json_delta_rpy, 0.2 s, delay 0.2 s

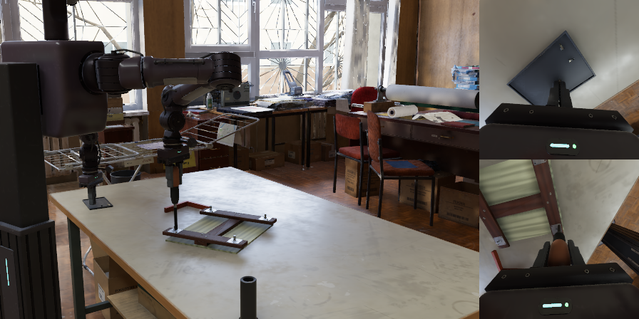R 328 -197 209, 1 0 -100, -100 -3 -1, 34. L 444 378 15, 0 0 -100, -95 -33 0, 2. Base. Camera -931 -1360 651, 80 57 -21, 58 -82 0

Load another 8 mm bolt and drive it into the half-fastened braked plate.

{"right": {"position": {"x": 0.3, "y": 0.2, "z": 4.8}, "grip": 0.01}, "left": {"position": {"x": 0.5, "y": 0.2, "z": 3.9}, "grip": 0.00}}
